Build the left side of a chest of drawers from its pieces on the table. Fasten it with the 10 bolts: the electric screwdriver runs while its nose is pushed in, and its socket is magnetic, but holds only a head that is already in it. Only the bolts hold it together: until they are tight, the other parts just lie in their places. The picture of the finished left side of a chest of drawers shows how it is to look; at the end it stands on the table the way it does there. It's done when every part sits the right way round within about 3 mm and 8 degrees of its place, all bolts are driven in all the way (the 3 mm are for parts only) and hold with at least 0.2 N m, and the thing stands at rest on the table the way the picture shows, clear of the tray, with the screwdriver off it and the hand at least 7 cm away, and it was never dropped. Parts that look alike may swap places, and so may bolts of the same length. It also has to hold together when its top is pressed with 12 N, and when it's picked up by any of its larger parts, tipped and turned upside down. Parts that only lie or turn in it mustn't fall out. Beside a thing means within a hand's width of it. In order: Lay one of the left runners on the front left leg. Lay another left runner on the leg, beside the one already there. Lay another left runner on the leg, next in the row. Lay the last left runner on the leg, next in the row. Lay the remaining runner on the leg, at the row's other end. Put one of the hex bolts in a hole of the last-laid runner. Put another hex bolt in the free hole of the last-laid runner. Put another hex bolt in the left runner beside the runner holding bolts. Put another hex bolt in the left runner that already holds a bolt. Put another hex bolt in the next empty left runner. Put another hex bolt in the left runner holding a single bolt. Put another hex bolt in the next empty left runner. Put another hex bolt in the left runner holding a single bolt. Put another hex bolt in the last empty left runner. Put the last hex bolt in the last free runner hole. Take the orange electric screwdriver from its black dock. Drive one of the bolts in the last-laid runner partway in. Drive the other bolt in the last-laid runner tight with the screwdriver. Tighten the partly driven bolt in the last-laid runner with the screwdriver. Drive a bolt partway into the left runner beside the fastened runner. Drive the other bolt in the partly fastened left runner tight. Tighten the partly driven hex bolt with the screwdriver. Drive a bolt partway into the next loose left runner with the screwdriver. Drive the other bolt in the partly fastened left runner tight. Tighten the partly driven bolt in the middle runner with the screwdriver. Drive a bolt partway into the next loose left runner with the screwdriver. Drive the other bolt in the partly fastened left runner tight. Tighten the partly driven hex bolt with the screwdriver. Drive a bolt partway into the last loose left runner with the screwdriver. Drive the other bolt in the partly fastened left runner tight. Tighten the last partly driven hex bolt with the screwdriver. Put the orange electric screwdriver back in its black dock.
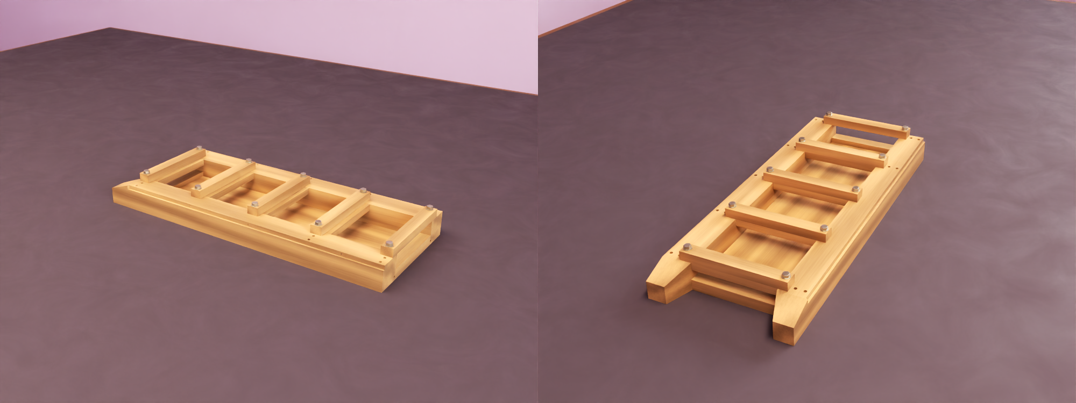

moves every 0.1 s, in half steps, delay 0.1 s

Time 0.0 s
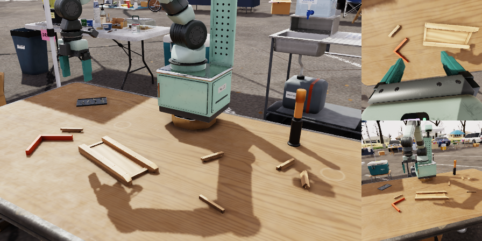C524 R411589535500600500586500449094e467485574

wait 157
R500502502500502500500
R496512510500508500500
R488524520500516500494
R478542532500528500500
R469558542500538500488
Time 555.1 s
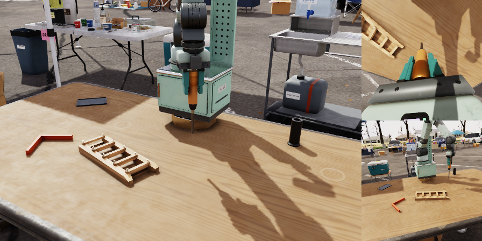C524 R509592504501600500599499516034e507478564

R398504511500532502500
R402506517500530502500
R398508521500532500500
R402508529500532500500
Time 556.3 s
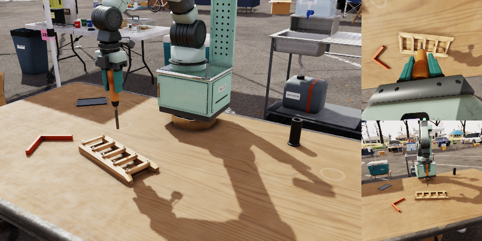C524 R442596521501600500586499449034e485481565

R396512519500524502500
R398516517500522500500
R404518515500522500500
R420528513500518502500
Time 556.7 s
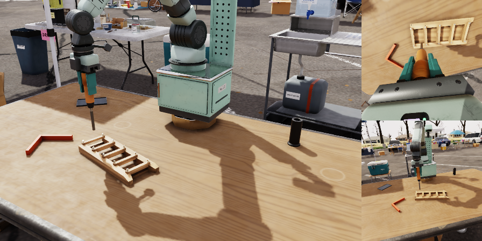C524 R420599525501600500575499434034e473488561

R442540511500512502500
R466540506500506500500
R488532502
R500518498
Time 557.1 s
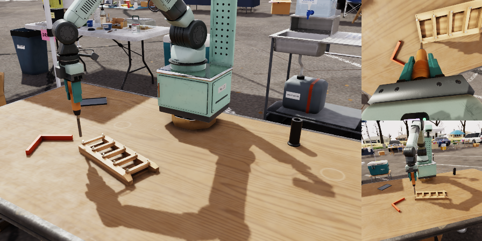C524 R409607526501600500570500428034e463495558

R502506500
R502500500500502500500
R500498500
hold
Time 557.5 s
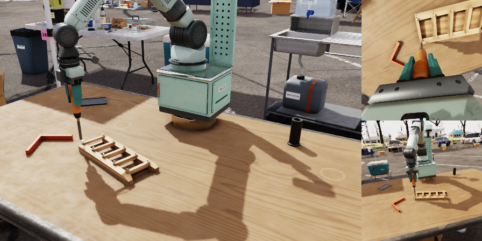C524 R409609526501600500569500428034e462496557

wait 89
R502498502
R504498506
R506498508
R506500508
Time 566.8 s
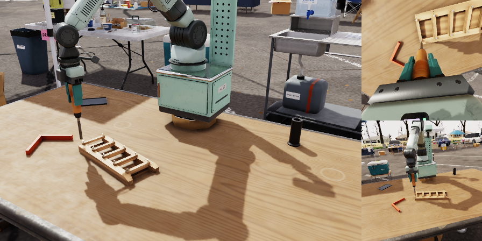C524 R410609527501600500569500428034e462496557

R504502506
R502502502
hold
R500500500
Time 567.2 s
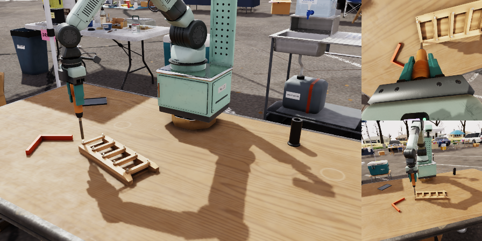C524 R411609528501600500569500428034e463496558

hold
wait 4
R500500500
R500502498
hold
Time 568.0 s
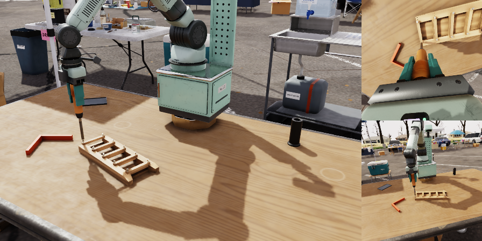C524 R411610528501600500569500428034e462496558

R500500500
R500502500
R500502500
R500500500
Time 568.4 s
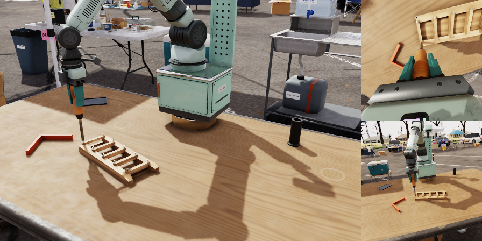C524 R411611528501600500569500428034e462496557

R500500500
R500502500
R500502500
hold
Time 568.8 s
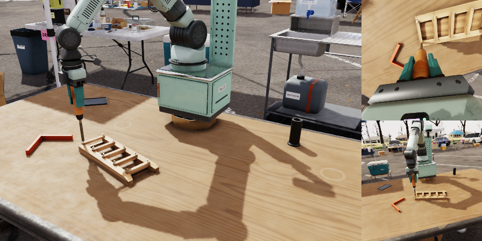C524 R411611528501600500569500428034e462496557

R500500500
R500502500
hold
R500498500
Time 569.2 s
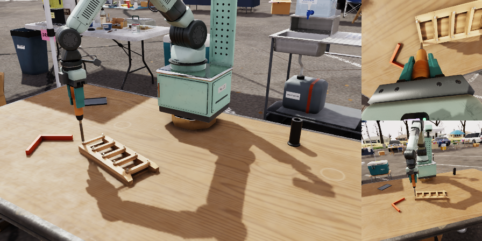C524 R411612528501600500569500428034e462497557

hold
hold
hold
hold
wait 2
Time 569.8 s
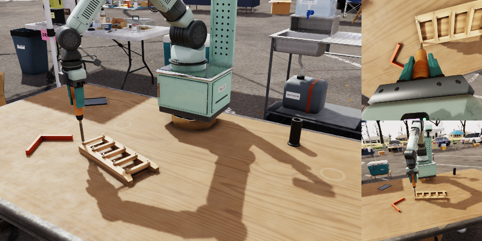C524 R411612528501600500569500428034e462497557

R500500500
hold
R500502500
hold
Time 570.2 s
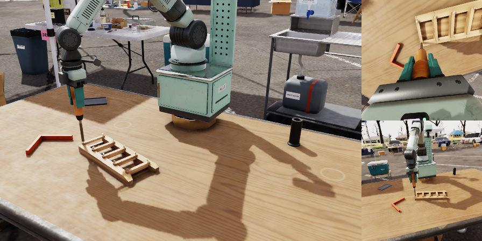C524 R411612528501600500569500428034e462497557

hold
hold
R502500500
hold
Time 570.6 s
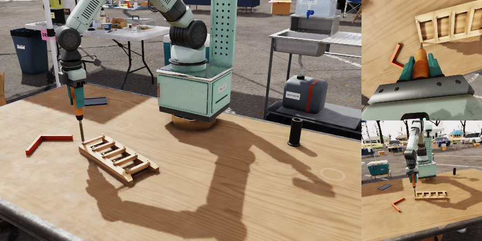C524 R411612528501600500569500428034e462497557

hold
R500500502
R498502502
R496500502
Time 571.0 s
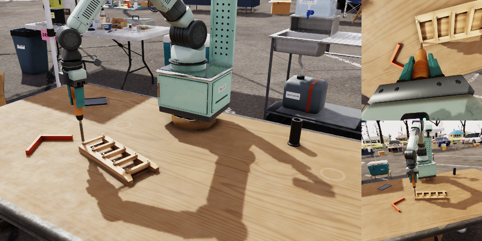C524 R411612528500600500569500428034e462497557

R496500500
hold
R498502498
R500500496
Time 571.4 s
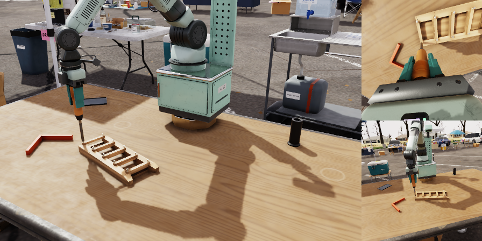C524 R410612528501600500569499428034e461497557

hold
R504500498
R504500500
R502500502
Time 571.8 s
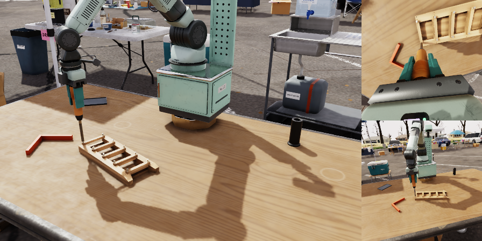C524 R410612528501600501569500428034e462497557

R500500502
R500500504
R498500502
hold
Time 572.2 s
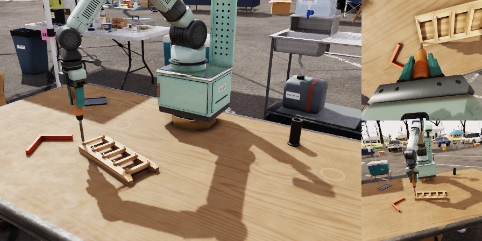C524 R411612528500600500569500428034e462496557

R498502500
hold
hold
R500500500
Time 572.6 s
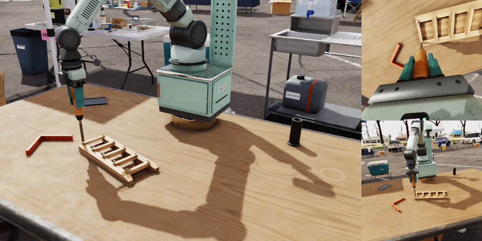C524 R410612528501600500569499428034e461497557

hold
hold
Re488500514
hold
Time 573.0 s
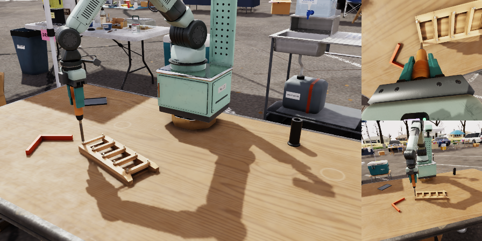C524 R410612528501600500569499428034e461497557

R498504500
R500506500
R500508500
hold
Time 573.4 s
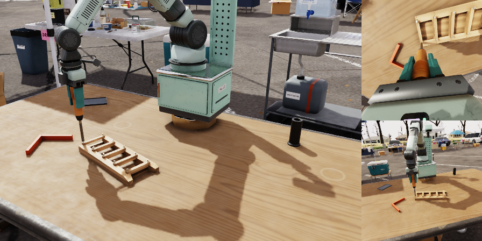C524 R410612528501600500569499428034e460497559

R500506500
R500508500
hold
hold
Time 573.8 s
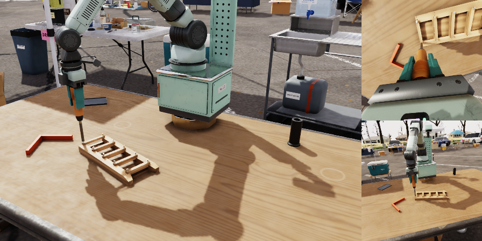C524 R410612528501600500569499428034e460497559

R500508500
hold
R500508500
R500508500
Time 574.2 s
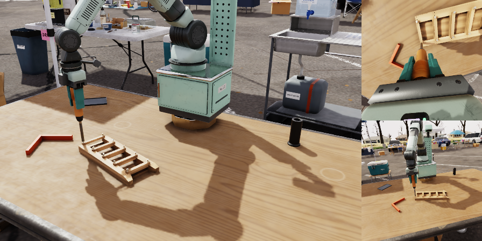C524 R410613528501600500569499428034e459497559

hold
R500508500
hold
R500510500
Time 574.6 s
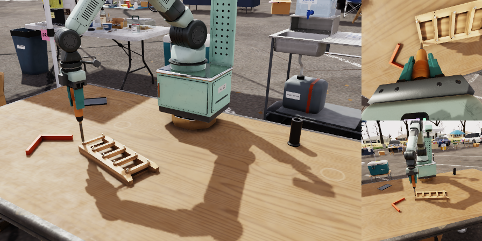C524 R410613528501600500569499428034e459497559

hold
hold
hold
hold
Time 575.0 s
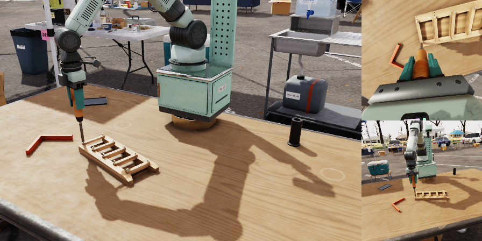C524 R410613528501600501569499428034e459497559

hold
hold
hold
hold
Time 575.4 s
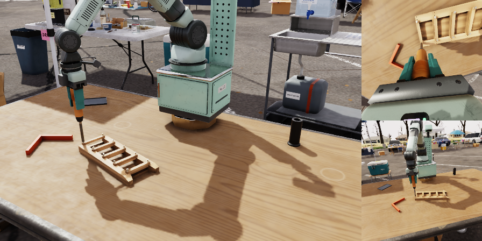C524 R410613528501600501569499428034e459497559

hold
R500508500
hold
R500510500
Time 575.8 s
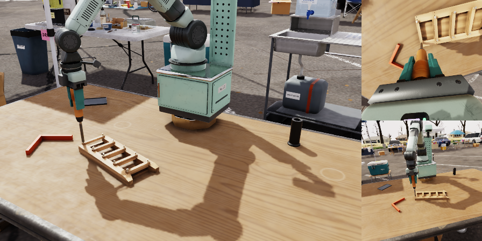C524 R410613528501600500569499428034e459497559

hold
hold
hold
hold
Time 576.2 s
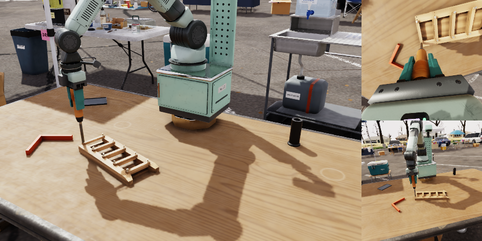C524 R410613528501600501569499428034e459498559

hold
Re494502506
R502506502
R508502508494500506500
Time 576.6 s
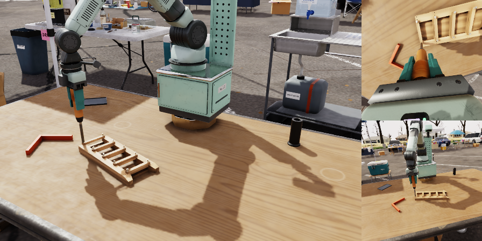C524 R410614528501600501569500428034e459498559

R516496514486500514500
R524498522480500520500
R530504528476500524500
R532508530474500528500
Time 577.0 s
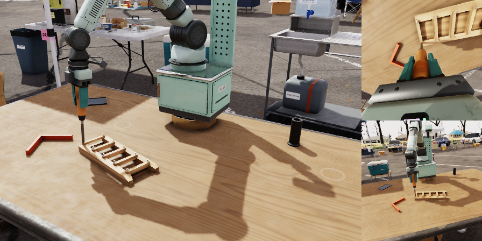C524 R413613531493599492569499428034e462492565

R532510532476500526500
R532514530478500522500
R528516530480500520500
R520508520490500510500
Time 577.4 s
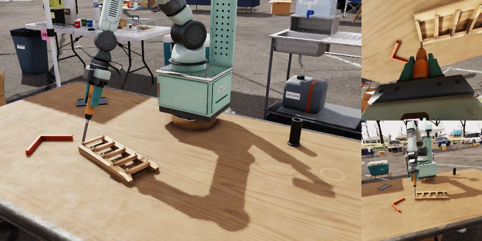C524 R420615537472592472569499428034e460487579

R512496512498500502500
R506482504504500496500
R504472502508500492500
R502470502514500484500
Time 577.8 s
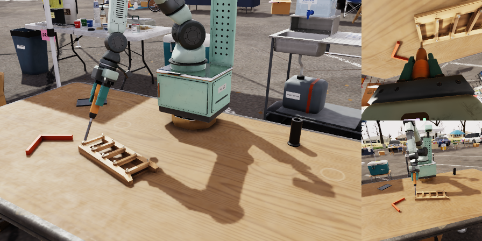C524 R423614540468589468569499428034e459486584

R502474502520500478500
R502480502524500476500
R500484500524500476500
R498488500524500476500
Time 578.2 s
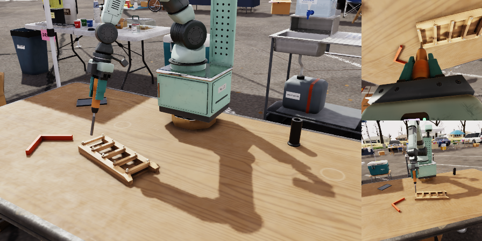C524 R424609541482597481569499428034e469483577

R500494502522500478500
R500500500516500484500
R500504500510500490500
R500504500506500494500
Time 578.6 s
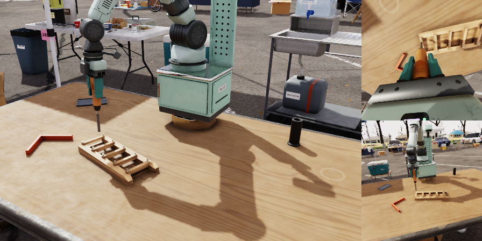C524 R424608541498600497569499428034e469485569

hold
hold
hold
Re484498524
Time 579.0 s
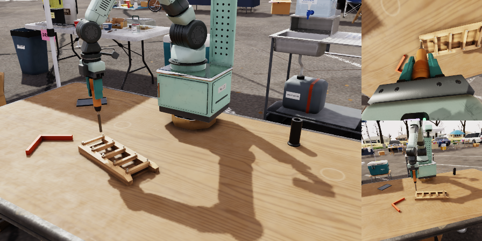C524 R424608541500600499569499428034e468486568

hold
hold
hold
hold
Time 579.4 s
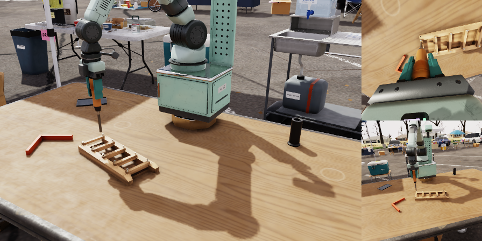C524 R424608541500600499569499428034e466486571

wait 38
R498498498
R496498498
R494500498
R494500498
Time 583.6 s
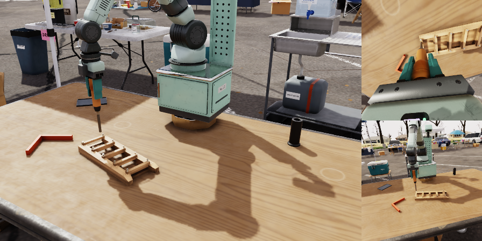C524 R423608541500600499569499428034e466486571

hold
hold
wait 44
R502498502
R508500508
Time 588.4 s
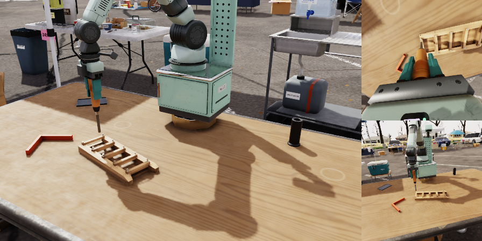C524 R423609540500600499569499428034e465487571

R512502512
R510502512
R506502508
R502502502
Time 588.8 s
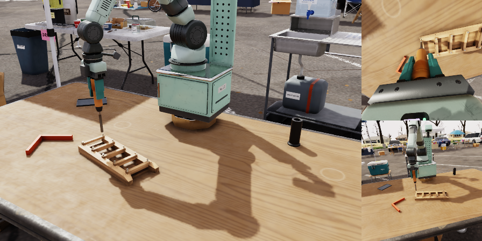C524 R425609543500600499569499428034e466486571

hold
hold
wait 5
R500500500
R500502500
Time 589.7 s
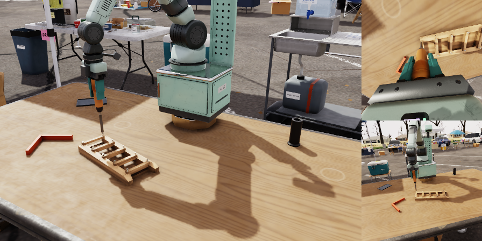C524 R425610543500600499569499428034e466486571

hold
R502502500
hold
R500502500
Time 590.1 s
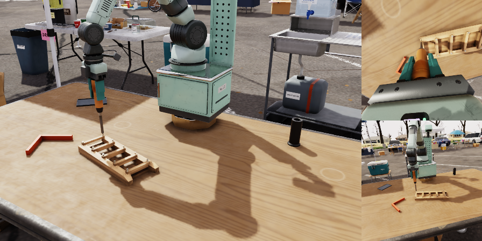C524 R425610543500600499569499428034e466487571

hold
R500502500
hold
R500500500
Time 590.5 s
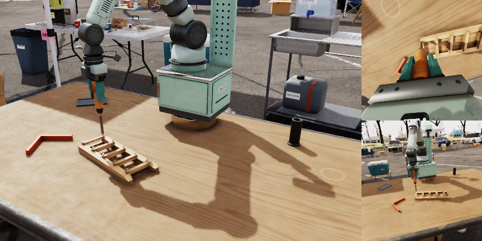C524 R425611543500600499569499428034e465487571

R500500500
R500502500
hold
R500498500
hold
